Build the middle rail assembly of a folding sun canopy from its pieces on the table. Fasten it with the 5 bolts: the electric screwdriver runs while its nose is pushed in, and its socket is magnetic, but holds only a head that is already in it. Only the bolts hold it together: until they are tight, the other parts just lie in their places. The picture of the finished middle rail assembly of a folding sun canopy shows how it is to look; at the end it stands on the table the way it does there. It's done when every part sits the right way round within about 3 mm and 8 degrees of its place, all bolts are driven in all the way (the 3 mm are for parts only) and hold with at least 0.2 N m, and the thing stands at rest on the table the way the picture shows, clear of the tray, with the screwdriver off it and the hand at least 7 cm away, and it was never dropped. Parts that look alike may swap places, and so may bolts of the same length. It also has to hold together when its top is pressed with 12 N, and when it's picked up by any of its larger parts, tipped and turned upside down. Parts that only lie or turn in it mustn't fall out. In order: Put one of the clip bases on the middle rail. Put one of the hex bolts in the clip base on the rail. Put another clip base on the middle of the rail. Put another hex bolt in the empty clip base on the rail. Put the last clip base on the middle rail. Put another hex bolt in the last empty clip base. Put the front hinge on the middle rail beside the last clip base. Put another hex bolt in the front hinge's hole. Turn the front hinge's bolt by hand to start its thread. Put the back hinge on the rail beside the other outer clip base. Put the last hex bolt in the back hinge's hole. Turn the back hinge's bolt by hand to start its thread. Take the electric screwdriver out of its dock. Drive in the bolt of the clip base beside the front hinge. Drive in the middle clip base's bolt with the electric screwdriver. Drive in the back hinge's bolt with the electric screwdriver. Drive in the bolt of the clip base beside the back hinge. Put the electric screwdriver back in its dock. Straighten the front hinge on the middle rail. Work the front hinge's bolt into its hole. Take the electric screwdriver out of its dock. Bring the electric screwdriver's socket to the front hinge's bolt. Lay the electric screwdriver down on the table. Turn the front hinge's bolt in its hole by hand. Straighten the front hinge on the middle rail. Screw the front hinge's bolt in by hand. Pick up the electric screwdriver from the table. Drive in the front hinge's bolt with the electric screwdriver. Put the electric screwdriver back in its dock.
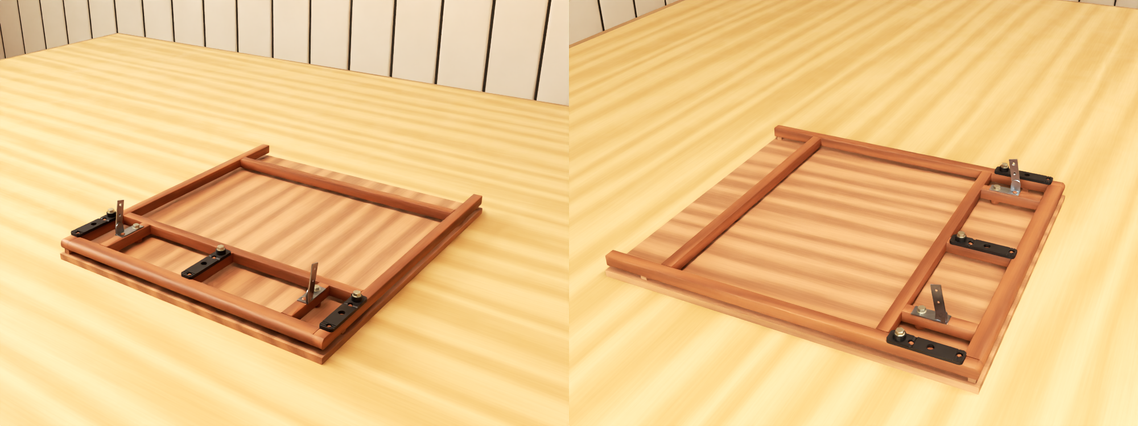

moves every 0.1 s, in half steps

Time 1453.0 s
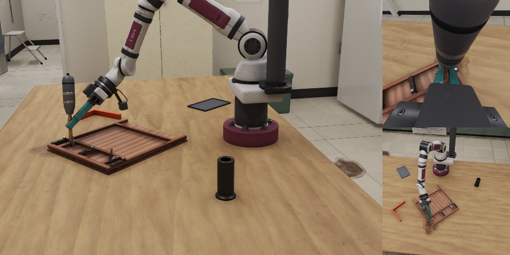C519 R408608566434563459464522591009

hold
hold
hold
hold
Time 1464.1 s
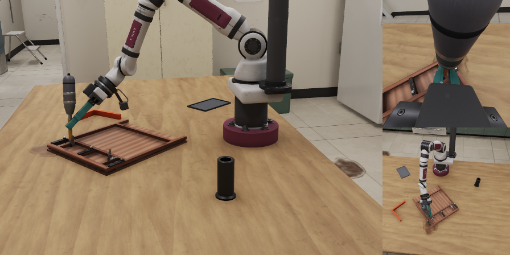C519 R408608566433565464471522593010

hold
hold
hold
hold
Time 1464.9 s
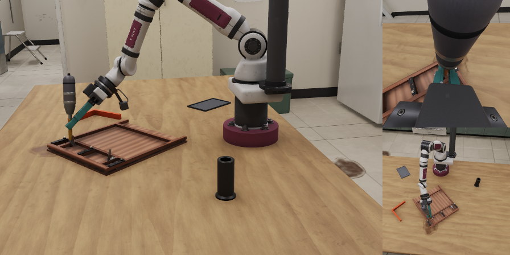C519 R408608566433565463471522593010

hold
hold
hold
hold
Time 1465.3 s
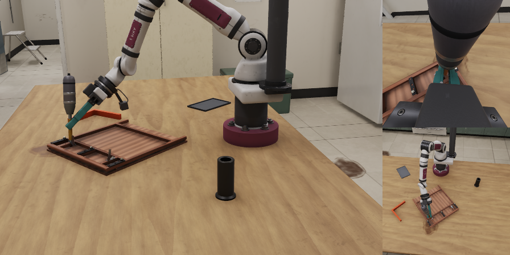C519 R408608566433565463471522593010

hold
hold
hold
hold
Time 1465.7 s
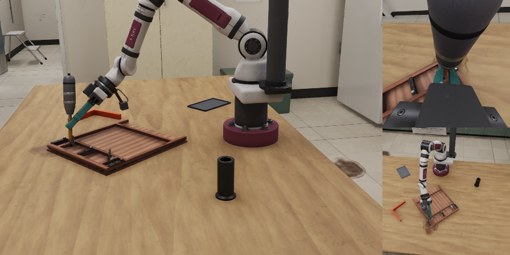C519 R408608566433565464471522593010

hold
hold
hold
hold
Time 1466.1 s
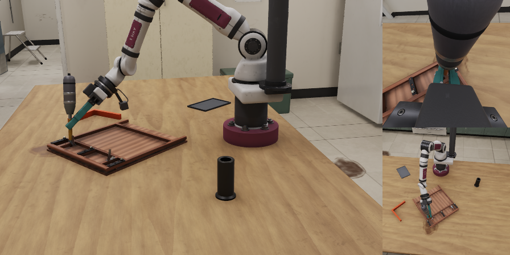C519 R408608566433565463470522593010

hold
hold
hold
hold
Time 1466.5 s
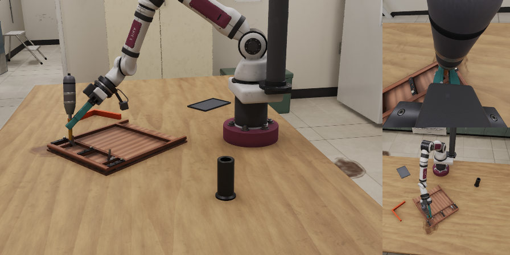C519 R408608566433565464471522593010

hold
hold
hold
hold
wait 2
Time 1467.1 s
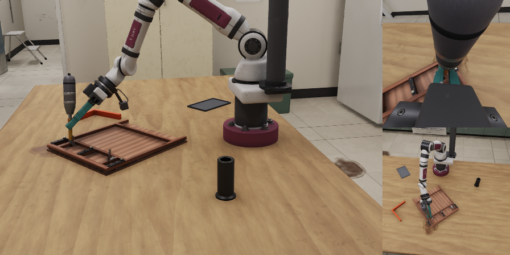C519 R408608566433565464471522593010

hold
hold
hold
hold
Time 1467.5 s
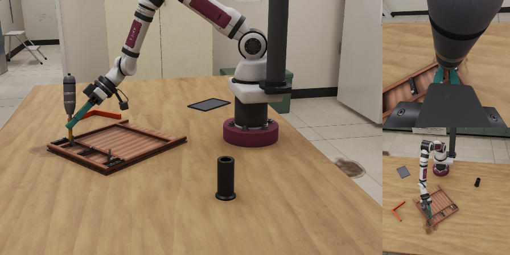C519 R408608566433565464471522593010

hold
hold
hold
hold
hold
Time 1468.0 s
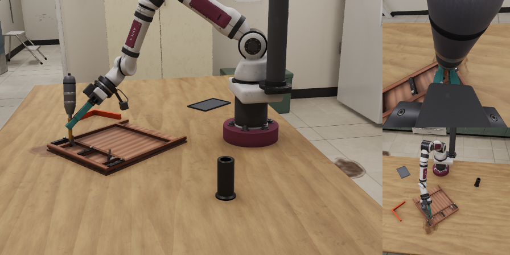C519 R408608566433565464471521593010

hold
hold
hold
hold
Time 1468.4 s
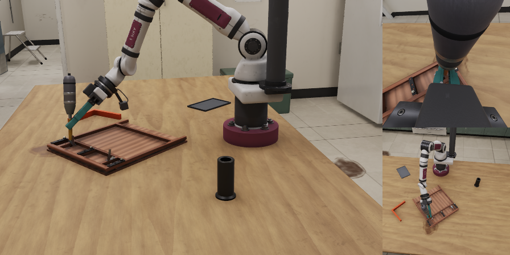C519 R408608566433564463471522593010

hold
hold
hold
hold
hold
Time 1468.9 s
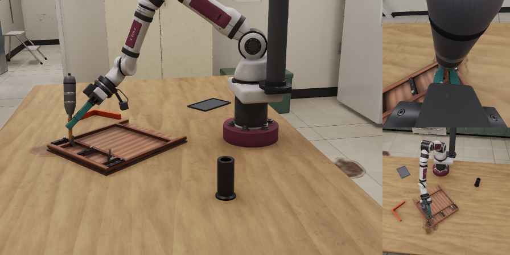C519 R408608566433565464471522593010

hold
hold
hold
hold
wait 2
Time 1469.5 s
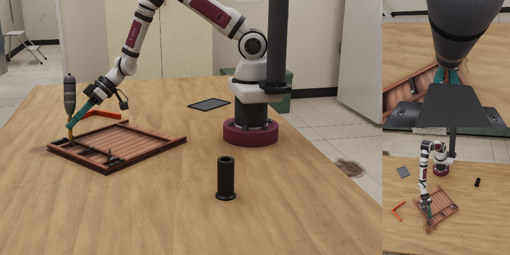C519 R408608566433565464471522593010

hold
hold
hold
hold
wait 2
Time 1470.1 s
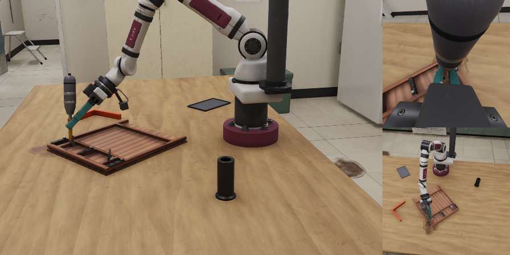C519 R408608566433565463471522593010

hold
hold
hold
hold
hold
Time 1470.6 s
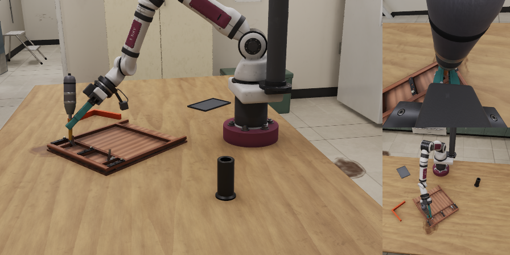C519 R408608566433565464471522593010

hold
hold
R500500500500500500504
hold
hold
